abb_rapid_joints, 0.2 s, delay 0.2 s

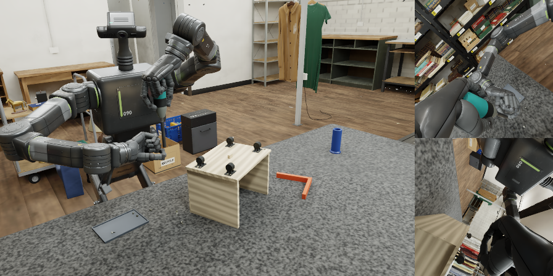R joints 84 47 -81 82 -18 70 10, 521 -88 214, 40 89 -22, -91 41 2, 0, tips 18 40 106, 19 51 107, 7 44 66, -10 42 59, -22 41 54. L joints 119 -1 -80 43 125 -85 -44, 525 -103 375, 0 1 -100, 11 99 1, 29, tips 15 -20 124, 24 -64 126, 6 -64 125, -10 -43 56, -22 -42 51. Torso joints 216. Base. Camera 1336 -492 600, -77 53 -35, 57 82 -4
T_ROB_R: MoveAbsJ [84.1,47.4,-80.7,81.5,-17.9,70.1,10.2], vmax, fine, tool0;
T_ROB_R: g_MoveTo 0.0;
T_ROB_R: Set_thumb [17.8,40.3,106.2];
T_ROB_R: Set_index [19.3,50.6,107.3];
T_ROB_R: Set_middle [6.6,44.2,66.2];
T_ROB_R: Set_ring [-9.9,41.7,59.0];
T_ROB_R: Set_little [-21.6,40.9,53.5];
T_ROB_L: MoveAbsJ [118.8,-1.4,-80.5,43.3,125.2,-85.5,-43.7], vmax, fine, tool0;
T_ROB_L: g_MoveTo 28.8;
T_ROB_L: Set_thumb [14.7,-20.1,124.0];
T_ROB_L: Set_index [23.9,-63.6,125.5];
T_ROB_L: Set_middle [5.6,-64.2,125.2];
T_ROB_L: Set_ring [-10.3,-43.1,56.3];
T_ROB_L: Set_little [-22.0,-41.9,50.8];
Set_torso [215.6];
Set_base [0.0,0.0,0.0];

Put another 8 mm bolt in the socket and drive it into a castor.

T_ROB_R: MoveAbsJ [83.6,47.7,-80.7,81.8,-17.9,70.1,9.7], vmax, fine, tool0;
T_ROB_R: Set_thumb [18.8,50.3,100.7];
T_ROB_R: Set_index [21.4,41.6,101.8];
T_ROB_R: Set_middle [6.5,44.3,67.2];
T_ROB_R: Set_ring [-10.4,41.1,59.3];
T_ROB_R: Set_little [-21.0,40.0,54.3];
T_ROB_L: MoveAbsJ [120.4,-1.6,-79.4,40.9,125.5,-88.2,-44.3], vmax, fine, tool0;
T_ROB_L: g_MoveTo 14.2;
T_ROB_L: Set_thumb [16.5,-47.0,116.1];
T_ROB_L: Set_index [21.4,-50.8,121.5];
T_ROB_L: Set_middle [5.5,-53.3,121.0];
T_ROB_L: Set_ring [-10.2,-42.8,56.0];
T_ROB_L: Set_little [-21.4,-41.4,50.7];
